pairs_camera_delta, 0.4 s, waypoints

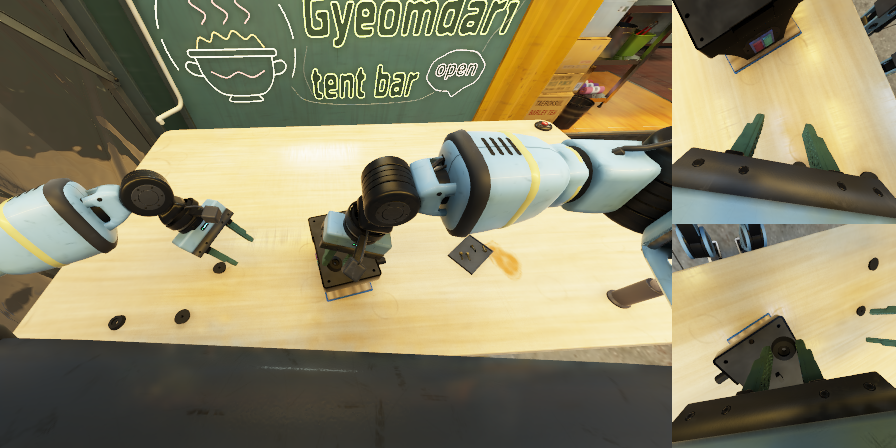R 1 75 454, -33 56 76, -94 -23 -24, 33. L -228 59 531, 46 55 70, -44 82 -35, 54. Base. Camera 576, 0 -60 -80

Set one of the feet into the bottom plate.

R: position x=-13 y=+23 z=+8 rotation rx=-0.4 ry=+15.0 rz=-11.3 grip=-2 | L: position x=-76 y=+18 z=+36 rotation rx=+3.8 ry=-13.6 rz=+23.6
